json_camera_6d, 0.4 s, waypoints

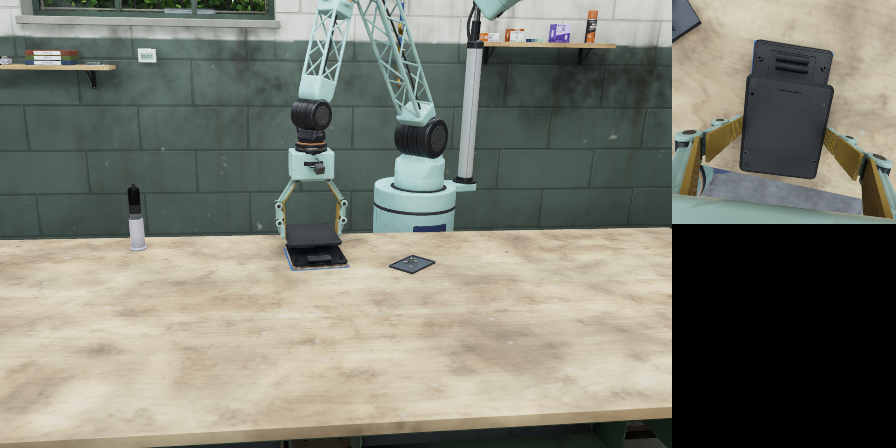R -73 24 1719, -2 96 29, -98 5 -20, 149. Base. Camera 580, 2 -96 -29
{"arm": {"position": [-0.073, 0.024, 1.719], "rotation": [0.206, 0.289, -0.935, -0.978, 0.045, -0.202], "gripper": 0.149}, "base": [0.000, 0.000, 0.000]}

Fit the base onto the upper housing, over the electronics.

{"arm": {"position": [-0.066, 0.038, 1.692], "rotation": [0.206, 0.289, -0.935, -0.978, 0.045, -0.202], "gripper": 0.141}, "base": [0.000, 0.000, 0.000]}
